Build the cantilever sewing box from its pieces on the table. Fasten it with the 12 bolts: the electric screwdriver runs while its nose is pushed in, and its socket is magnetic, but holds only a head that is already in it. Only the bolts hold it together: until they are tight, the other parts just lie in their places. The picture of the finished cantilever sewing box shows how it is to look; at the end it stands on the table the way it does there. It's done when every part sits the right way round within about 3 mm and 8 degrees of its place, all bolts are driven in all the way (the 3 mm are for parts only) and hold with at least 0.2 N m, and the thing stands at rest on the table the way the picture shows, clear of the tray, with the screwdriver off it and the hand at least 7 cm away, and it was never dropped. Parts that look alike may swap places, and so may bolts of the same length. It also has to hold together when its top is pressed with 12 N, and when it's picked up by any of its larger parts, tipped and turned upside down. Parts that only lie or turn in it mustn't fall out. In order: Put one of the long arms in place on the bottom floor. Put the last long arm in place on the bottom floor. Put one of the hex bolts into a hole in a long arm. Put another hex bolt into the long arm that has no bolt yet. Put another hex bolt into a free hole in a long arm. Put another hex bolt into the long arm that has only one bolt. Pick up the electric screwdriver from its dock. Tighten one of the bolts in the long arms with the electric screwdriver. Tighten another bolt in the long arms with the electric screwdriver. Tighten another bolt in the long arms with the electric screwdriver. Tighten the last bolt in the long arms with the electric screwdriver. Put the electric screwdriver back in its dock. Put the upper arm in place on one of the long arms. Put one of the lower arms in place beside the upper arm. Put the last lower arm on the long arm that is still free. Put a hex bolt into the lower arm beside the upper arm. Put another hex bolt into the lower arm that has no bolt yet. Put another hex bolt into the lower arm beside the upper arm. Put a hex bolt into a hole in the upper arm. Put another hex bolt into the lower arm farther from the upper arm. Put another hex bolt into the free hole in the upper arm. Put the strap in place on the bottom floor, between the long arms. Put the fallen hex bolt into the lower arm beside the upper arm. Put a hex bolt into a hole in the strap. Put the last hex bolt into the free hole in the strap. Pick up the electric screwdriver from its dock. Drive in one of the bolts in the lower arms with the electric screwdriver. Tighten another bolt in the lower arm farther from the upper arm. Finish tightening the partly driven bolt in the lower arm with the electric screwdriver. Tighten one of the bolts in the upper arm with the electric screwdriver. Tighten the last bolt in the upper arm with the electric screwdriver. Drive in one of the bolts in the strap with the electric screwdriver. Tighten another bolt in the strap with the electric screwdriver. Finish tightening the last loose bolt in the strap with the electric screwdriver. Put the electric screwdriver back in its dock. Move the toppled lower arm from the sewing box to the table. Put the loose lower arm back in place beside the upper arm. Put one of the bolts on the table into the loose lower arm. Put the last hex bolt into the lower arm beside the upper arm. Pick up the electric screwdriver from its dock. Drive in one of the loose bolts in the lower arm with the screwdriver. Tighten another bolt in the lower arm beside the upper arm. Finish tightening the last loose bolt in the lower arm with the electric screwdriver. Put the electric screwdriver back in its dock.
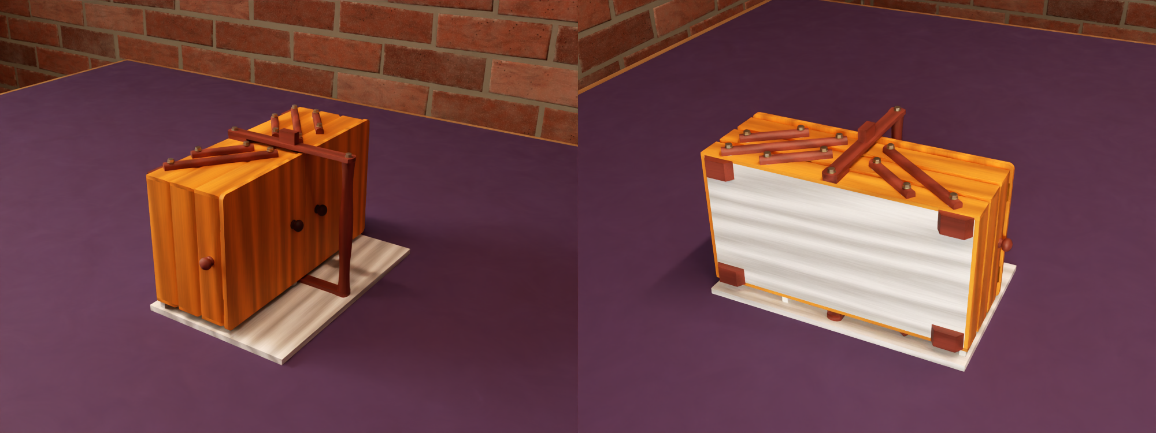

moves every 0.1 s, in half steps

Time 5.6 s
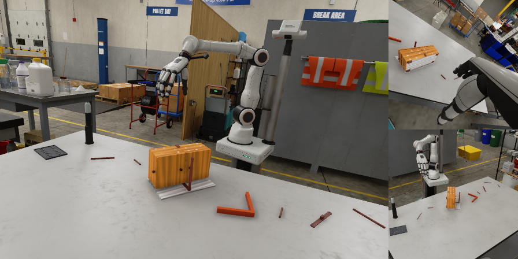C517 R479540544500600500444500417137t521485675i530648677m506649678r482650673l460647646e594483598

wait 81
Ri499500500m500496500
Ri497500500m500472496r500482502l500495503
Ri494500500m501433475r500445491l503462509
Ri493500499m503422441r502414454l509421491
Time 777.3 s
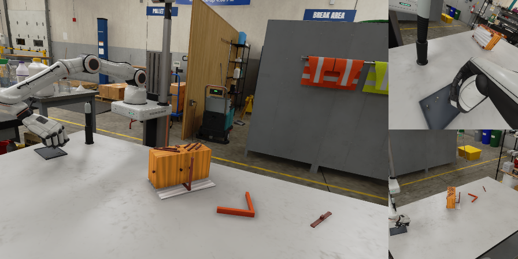C517 R340615504501597526600499497000t524557654i526575656m509562597r486558586l470557578e355515565

R457518514497504503500
R469516508497502503500
R484512506
R495504505499500502500
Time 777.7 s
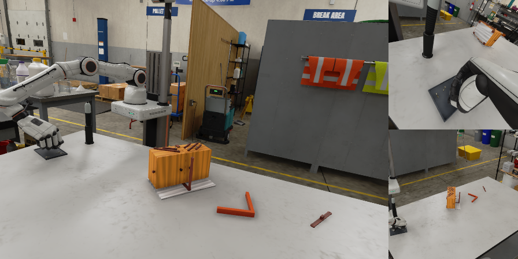C517 R331619507500597524600501495000t524557654i526575656m509562597r486558586l470557578e351518567

R499498502
hold
hold
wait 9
R500498508502500499500
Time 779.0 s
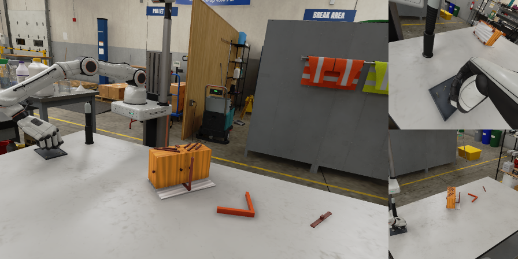C517 R331619507500597524600501495000t524557654i526575656m509562597r486558586l470557578e351517567

R499496518507502498500
R501498527511502497500
R500500531516500496500
R501504529516500496500
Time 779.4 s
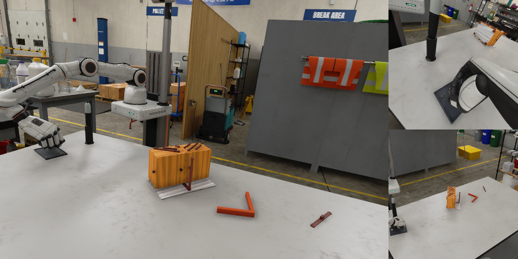C517 R331619511502595530600500494000t524557654i526575656m509562597r486558586l470557578e350520567

R500506523511502497500
R502506515507502498500
R502508509
R501506504
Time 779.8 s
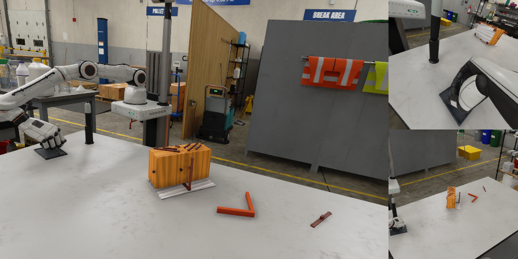C517 R331620515504593537600498493000t524557654i526575656m509562597r486558586l470557578e350523567

hold
R501498498
R502498494
R500498492
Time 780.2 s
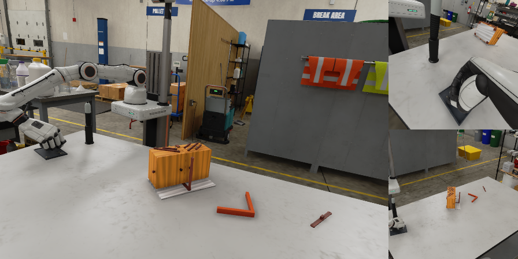C517 R331621514504593537600498493000t524557654i526575656m509562597r486558586l470557578e350524566

R500500492
R500500492
R500498492
R500498494
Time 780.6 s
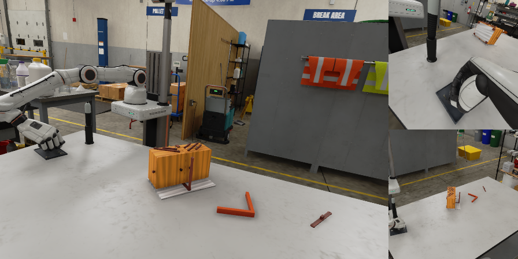C517 R331621512505593537600498493000t524557654i526575656m509562597r486558586l470557578e350529566

R500498494
R501492490i500499500
R500482485t501499500i500502500m500500503r500500503l500500502
R507484489504500499500t500497500i499504500l500499502
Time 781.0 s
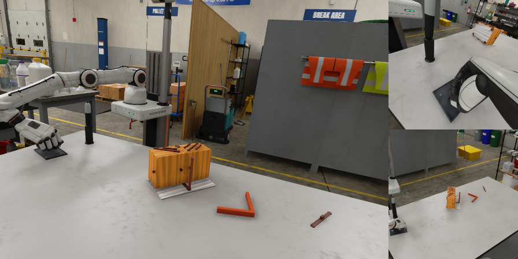C517 R331619509504593537600498493000t524557654i526576656m509562598r486558587l470557579e351535565

R503490490502500501500t500496500i499505500m500500503l499499502
R498494493498498501500t500497501m500500503r500500503l500499502
R498494499m500500503r500500503l500500503
Rm500500503r500499504l500500504
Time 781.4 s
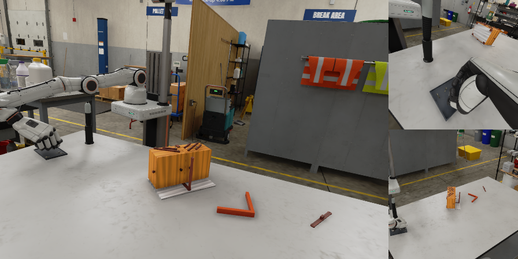C517 R331618507504593536600498494000t524553655i526581656m509562602r486558591l470555582e351543565

Rm500500503l500500503
hold
Re503536505
hold
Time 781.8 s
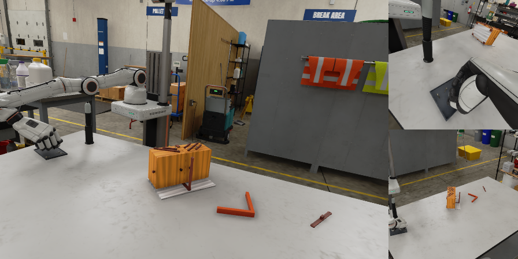C517 R331618507504593537600498494000t524553655i526581657m509562605r486557594l470555585e352546566

R501500504
hold
hold
hold
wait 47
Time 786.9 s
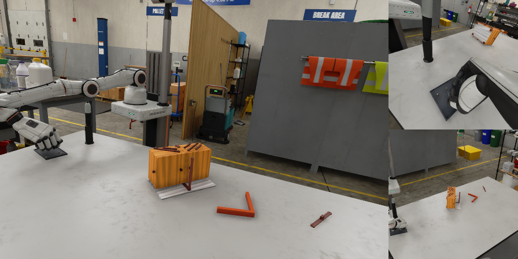C517 R331618507504593537600498494000t524553655i526581657m509562605r486557594l470555585e352548566

R504496499500504500500t500505499i501495500e499476498
R507496496500512500500e493430496
R505496497498516501500t500505500i501495500
R503498497495516503500t500503500i500496500
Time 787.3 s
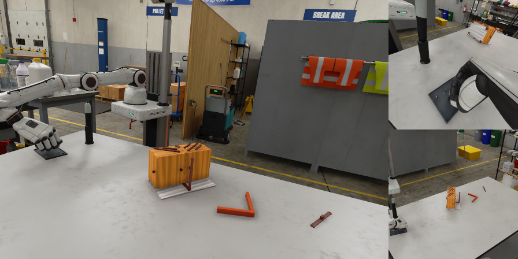C517 R332618506506593537599499487000t525557654i527577657m509562605r486557594l470555585e351536565

R506496493495518503500t500501499i500498499m500500499r500500499l500500499
R510496492495526503500t500502499i500497499m500500496r500500496l500500496
R511498490495530505500m500500495l501500496
R511498488493532504500m500500495r500500496l501501496
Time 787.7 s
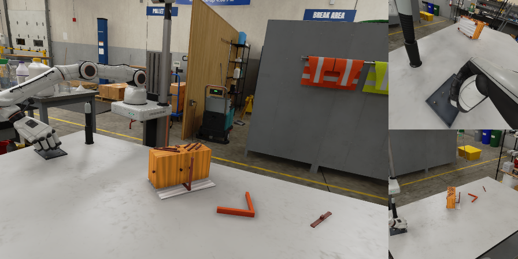C517 R334618505510593534596500471000t524557654i526575657m509562602r486557591l470555582e350521567

R513498489493532504500m500500496r500501497l500501497
R511498490493532504500r500501497
R513498491493532504500
R513498491495532505500r500501498
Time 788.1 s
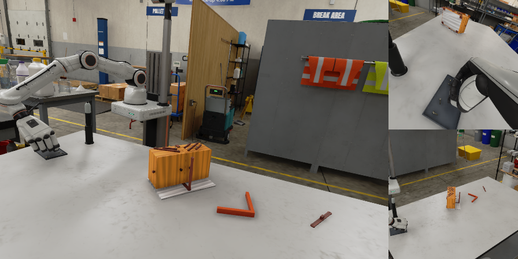C517 R337619501515595527584502446000t524558655i526575657m509562598r486558587l470557579e350508570

R513498489495534505500m500500499
R515498491493532502500
R515496491493532502500l500501499
R515496491495532505500
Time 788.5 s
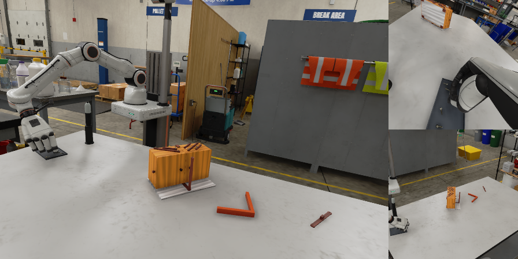C517 R340619498519596520568502427000t524558655i526575657m510562597r486559586l470557578e352497574

R512496495495526505500
hold
hold
R500500500500500500500
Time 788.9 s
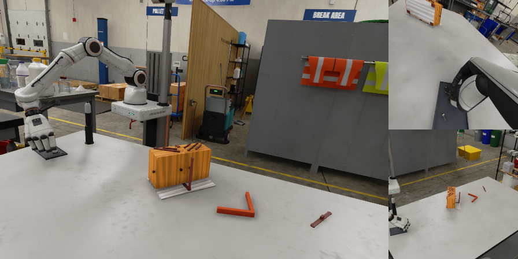C517 R342619497519597516559502419000t524558655i526575657m510562597r486559586l470557578e354492576

hold
hold
hold
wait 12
R501496504
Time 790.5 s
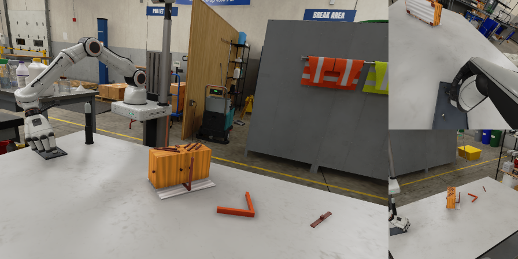C517 R342619497519597516559502419000t524558655i526575657m510562597r486559586l470557578e354492576

R509496513503498505500
R515498520508498508500
R520500526511496513500
R520502526512494516500
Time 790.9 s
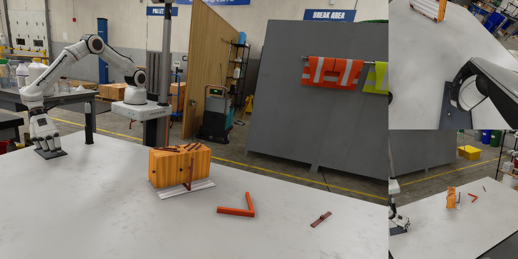C517 R345619502511597522560511421000t524558655i526575657m510562597r486559586l470557578e357488576

R517502521511496513500
R512506516508498508500
R508506508
R503506505502498501500
